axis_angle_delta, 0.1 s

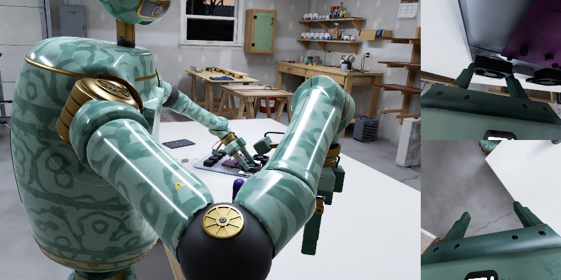R 412 -276 251, -1 0 -100, 22 98 0, 96. L 476 599 40, 63 -32 -71, 45 89 0, 67. Base. Camera 210 -794 557, 7 96 -28, 100 -6 4

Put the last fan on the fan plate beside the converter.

right position: 0.0 0.0 0.0
left position: 0.0 -0.1 -0.6; gripper: 5.7
